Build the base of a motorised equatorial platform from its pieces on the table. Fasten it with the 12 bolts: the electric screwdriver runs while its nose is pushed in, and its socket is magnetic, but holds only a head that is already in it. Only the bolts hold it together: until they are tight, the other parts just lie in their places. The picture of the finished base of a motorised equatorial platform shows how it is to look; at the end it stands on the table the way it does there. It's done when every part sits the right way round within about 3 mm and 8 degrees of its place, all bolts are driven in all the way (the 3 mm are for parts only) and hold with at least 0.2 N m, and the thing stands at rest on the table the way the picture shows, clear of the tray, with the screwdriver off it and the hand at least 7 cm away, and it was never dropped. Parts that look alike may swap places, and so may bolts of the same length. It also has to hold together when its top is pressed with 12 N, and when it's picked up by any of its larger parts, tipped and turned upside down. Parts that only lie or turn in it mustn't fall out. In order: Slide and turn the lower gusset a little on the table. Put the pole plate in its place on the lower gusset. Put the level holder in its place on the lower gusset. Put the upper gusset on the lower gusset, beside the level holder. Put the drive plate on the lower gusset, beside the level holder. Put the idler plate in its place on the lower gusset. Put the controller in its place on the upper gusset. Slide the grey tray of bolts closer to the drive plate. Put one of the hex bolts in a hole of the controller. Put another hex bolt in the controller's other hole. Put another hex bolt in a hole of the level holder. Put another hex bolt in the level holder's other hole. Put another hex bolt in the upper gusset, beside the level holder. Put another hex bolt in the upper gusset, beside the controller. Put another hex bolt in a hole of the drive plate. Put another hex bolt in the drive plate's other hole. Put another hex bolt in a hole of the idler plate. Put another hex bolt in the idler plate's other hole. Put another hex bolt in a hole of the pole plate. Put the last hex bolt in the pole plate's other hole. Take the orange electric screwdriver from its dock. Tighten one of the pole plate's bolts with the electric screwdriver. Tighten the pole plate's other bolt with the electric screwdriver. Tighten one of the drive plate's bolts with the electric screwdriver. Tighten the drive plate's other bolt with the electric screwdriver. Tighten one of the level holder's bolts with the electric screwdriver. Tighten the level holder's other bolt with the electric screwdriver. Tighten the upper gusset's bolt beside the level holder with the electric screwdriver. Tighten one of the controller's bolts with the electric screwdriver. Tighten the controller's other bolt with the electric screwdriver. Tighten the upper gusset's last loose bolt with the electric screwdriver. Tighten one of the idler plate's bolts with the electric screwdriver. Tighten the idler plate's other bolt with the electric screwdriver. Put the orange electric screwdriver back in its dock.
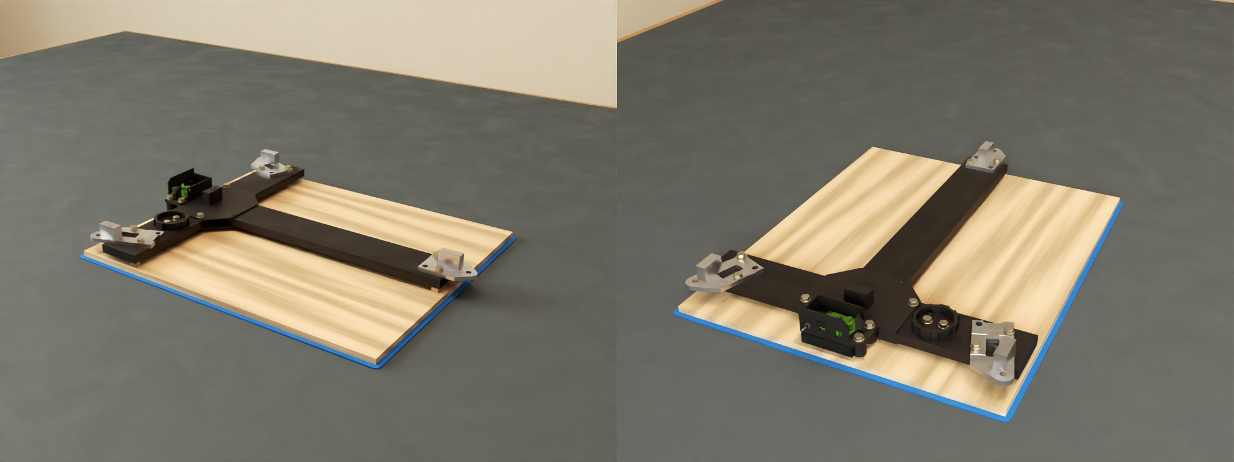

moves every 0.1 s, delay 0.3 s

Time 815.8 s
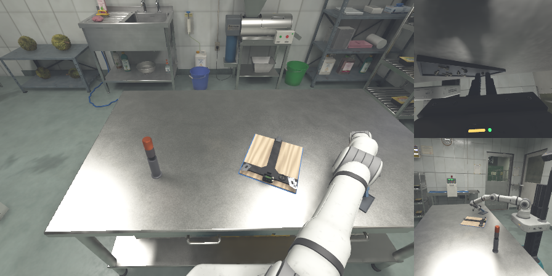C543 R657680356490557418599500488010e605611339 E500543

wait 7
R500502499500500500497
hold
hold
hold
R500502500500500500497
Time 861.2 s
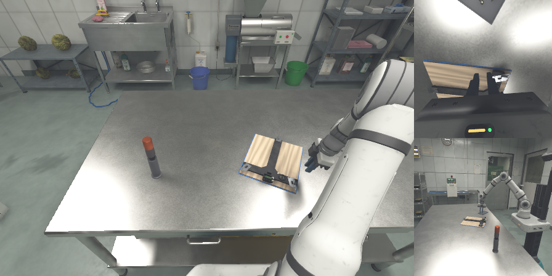C543 R607666380480597512475506403017e577542320 E500543

R534504497505504517500
R534505497505505518500
R534507496505505518500
R534508496506505518500
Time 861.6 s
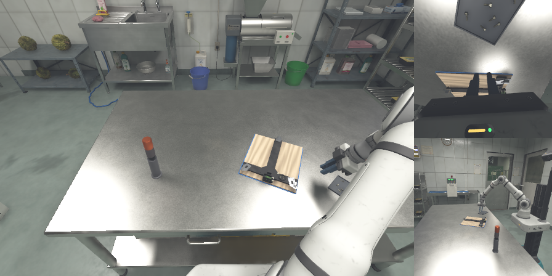C543 R622667378456587521467506406017e594553318 E500543

R534509497505505517500
R531510497504505516500
R524513498504504513500
R516513498503502509500
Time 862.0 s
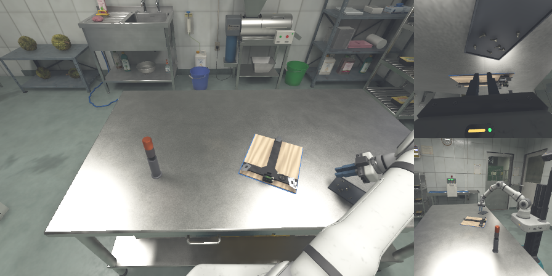C543 R637670377436570531459503409017e611570316 E500543

R508511499
R503507500501501501500
R500503500
hold
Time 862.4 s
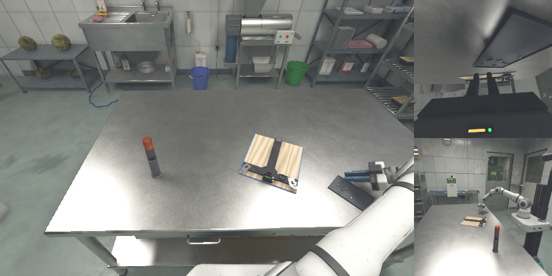C543 R646675376426557537455500411017e621590314 E500543

hold
hold
hold
hold
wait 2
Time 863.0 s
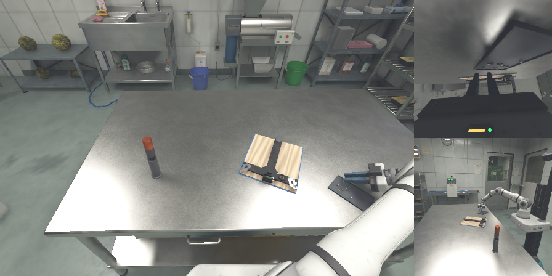C543 R646676376427556538454500411017e622592314 E500543

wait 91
R500501500
R499502500500501500493
R498503500500502500500
R498504499500503500500
R499504499500503500500
R499503500500503500500
R499502500500504500500
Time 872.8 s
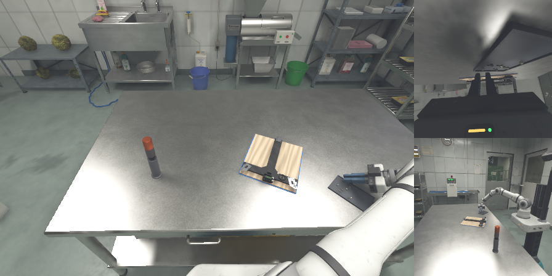C543 R646678376428556540452500412010e622591313 E500543

R499502499500506500500
R500501498500509500500
R499500499500511500500
R499499499500511500500
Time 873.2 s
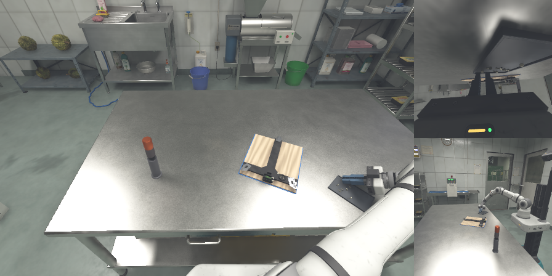C543 R646679376430556544447500415010e622590313 E500543

R499499499500510500500
R500497499500507500500
R501496499500503500507
R501496500500501500500
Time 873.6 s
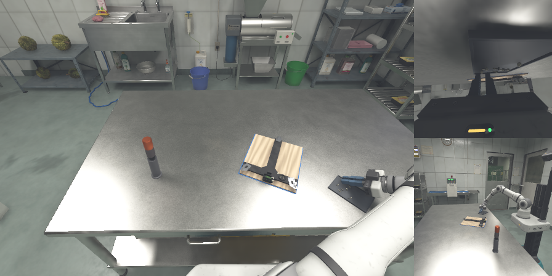C543 R645679375437556554435500424010e622584310 E500543

R501497500
hold
hold
hold
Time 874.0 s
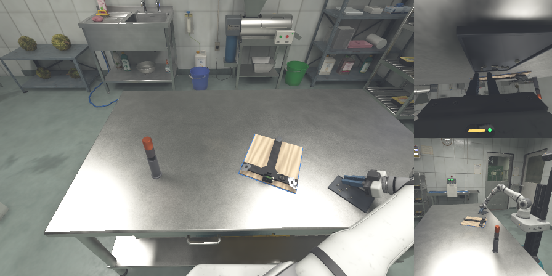C543 R645677375440556557431500427017e621580309 E500543

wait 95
R500500500500497500500
R500501500500494500493
R500502500500491500500
R501502500500491500500
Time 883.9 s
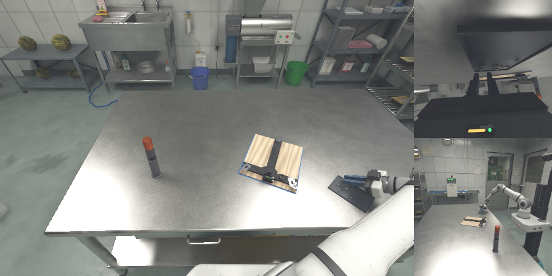C543 R645677375440556557432500427017e621580309 E500543

R500503500500493500500
R500504500500495500500
R500504500
R500505500
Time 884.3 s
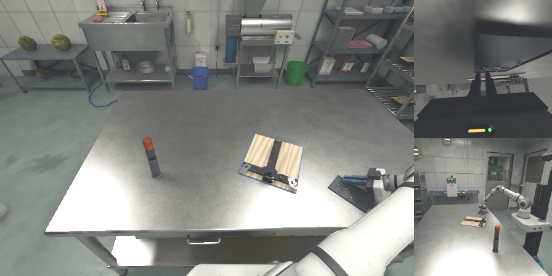C543 R646678375433556549441500419010e622585311 E500543

R500503501
R500502500
hold
hold
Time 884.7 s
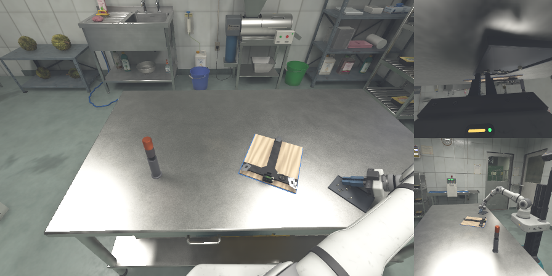C543 R646680375432556547444500417010e623589312 E500543

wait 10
R499501500499500500497
hold
hold
R500501500500500500497
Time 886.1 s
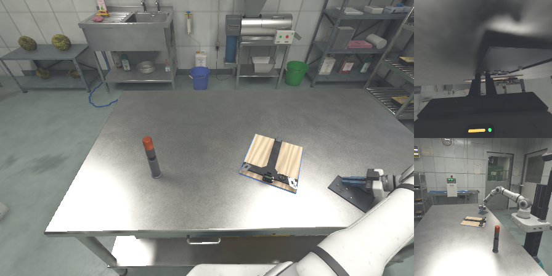C543 R646680375432556547444500417009e623589312 E500543

hold
hold
hold
hold
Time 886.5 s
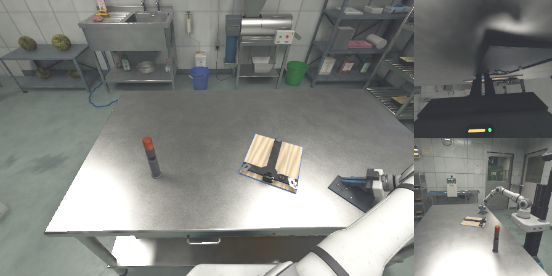C543 R646680375431556547444500417006e623589312 E500543

hold
hold
hold
hold
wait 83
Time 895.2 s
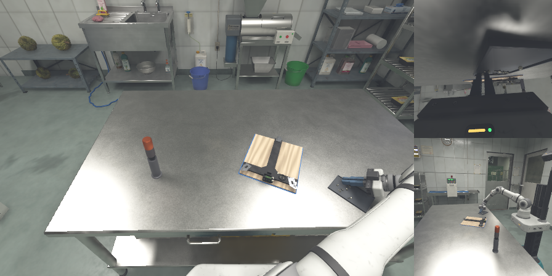C543 R646680375431556547444500417006e623589312 E500543

hold
hold
hold
hold
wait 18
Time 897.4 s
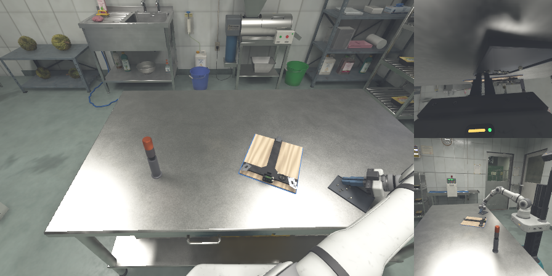C543 R646680375431556547444500417006e623589312 E500543

R499499500
R499496500
R497490500499500499500
R493484501498500497500
R485482502495501495500
R475484502491502493500
R467488503488502491500
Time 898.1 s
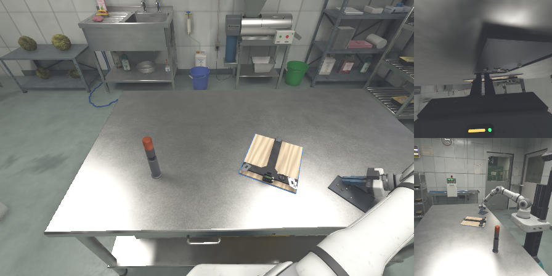C543 R645678375432557546444499417006e622587312 E500543

R463490505486502489500
R462491506486502488500
R461491505487502488500
R461492504487503488500
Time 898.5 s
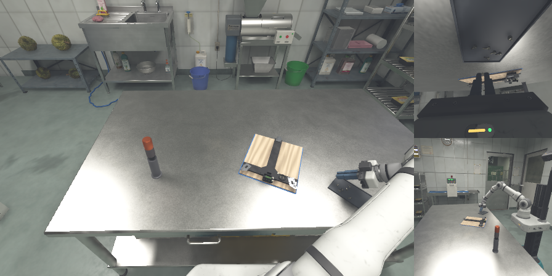C543 R633671377441571539441495420006e608565315 E500543

R461494504486503488500
R461495504487503488500
R461496504487503488500
R461497504487503487500
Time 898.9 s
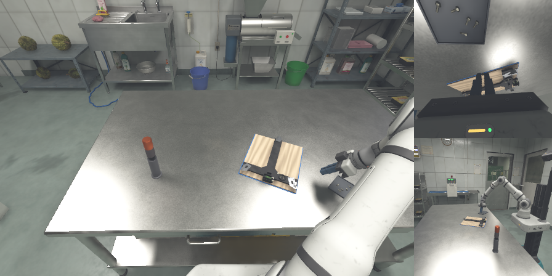C543 R618668378455585527437490423006e596553317 E500543

R462498504488503487500
R463499504489504488500
R464500504489504488500
R463502504488503488500
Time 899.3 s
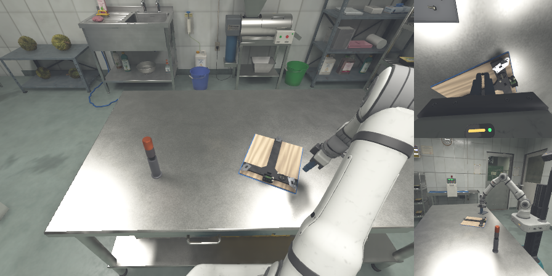C543 R599666380476597508430488429006e575543322 E500543

R462504505488504487500
R462505505489504487500
R462505505489504487500
R463505504490504486500
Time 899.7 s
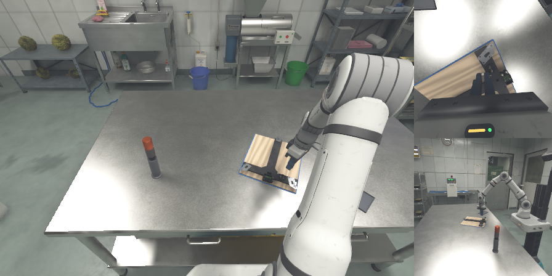C543 R584667382492599494426490434006e564542326 E500543

R465506504491503487500
R471509503492503490500
R481512502495502494500
R490512501497501497500
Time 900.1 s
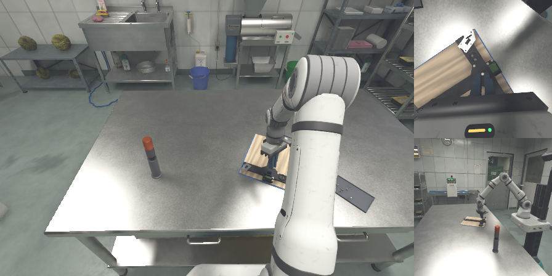C543 R566669384514596476420497440006e547547336 E500543

R496509500
R499506500500500500500
hold
hold
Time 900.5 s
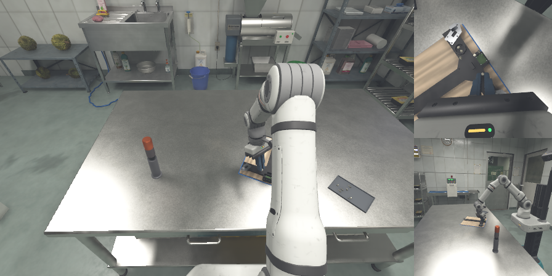C543 R559674385521593469418499442006e543551340 E500543

hold
hold
hold
hold
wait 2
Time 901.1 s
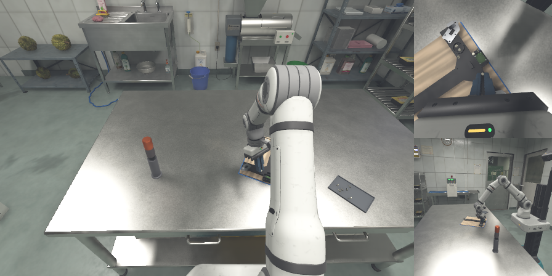C543 R559675385521593469418499442006e543552341 E500543

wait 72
R500501500
R500502500
R500502500
R500502500
R500502500
R500502500
hold
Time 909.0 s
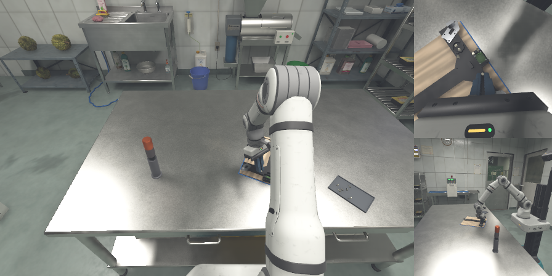C543 R558676385521593469418499442006e543553341 E500543

R500501499
hold
hold
hold
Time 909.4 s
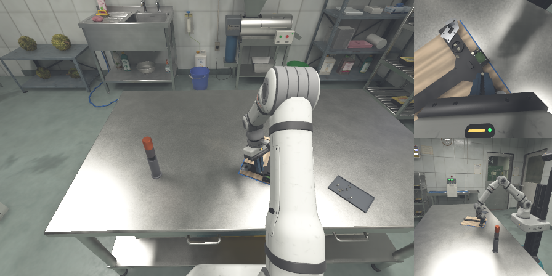C543 R558677385521593469418499442006e543553342 E500543

hold
hold
hold
hold
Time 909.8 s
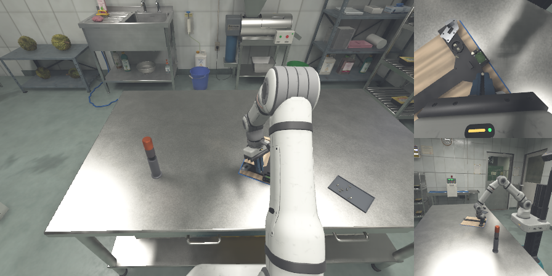C543 R558677385521593469418499442006e543553342 E500543

hold
hold
hold
hold
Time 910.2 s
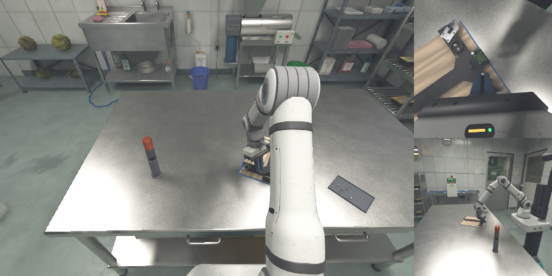C543 R558677385521593469418499442006e543553342 E500543

hold
hold
hold
hold
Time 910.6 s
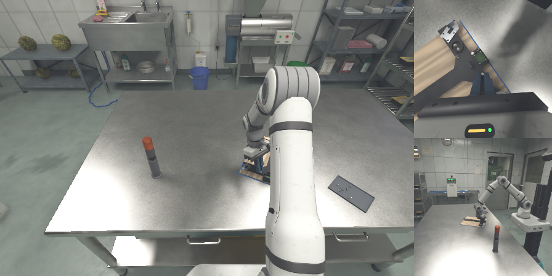C543 R558677385521593469418499442006e543553342 E500543

hold
hold
hold
hold
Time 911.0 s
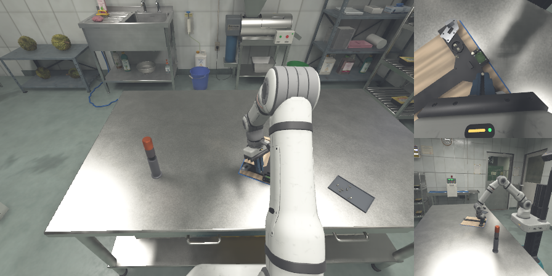C543 R558677385521593469418499442006e543553342 E500543

hold
hold
hold
hold
